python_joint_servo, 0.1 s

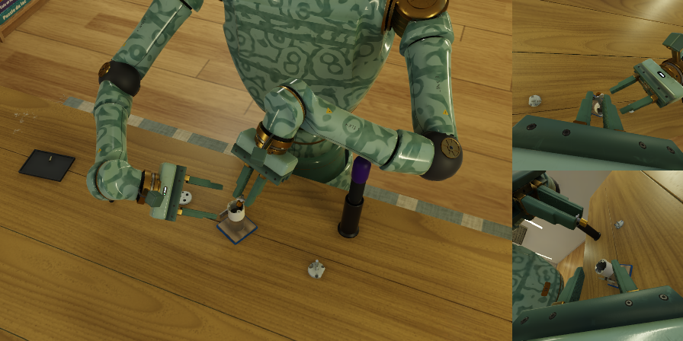R joints 61 26 -53 70 -93 101 -79, 502 -48 117, -38 84 -39, 82 10 -56, 50. L joints 75 24 -64 115 88 -111 98, 512 28 183, 41 -27 -87, -29 -94 16, 18. Torso joints 263. Base. Camera 1075 285 989, -60 -25 -76, -37 93 -1
right.servo_j([1.069, 0.448, -0.927, 1.221, -1.624, 1.756, -1.371])
right.gripper.move(0.050)
left.servo_j([1.303, 0.428, -1.111, 2.004, 1.535, -1.942, 1.712])
left.gripper.move(0.018)
torso.move(0.263)
base.move(0.000, 0.000, 0.000)

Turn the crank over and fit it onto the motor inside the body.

right.servo_j([1.097, 0.464, -0.985, 1.219, -1.657, 1.805, -1.398])
left.servo_j([1.365, 0.370, -1.182, 1.937, 1.649, -2.028, 1.921])
left.gripper.move(0.015)
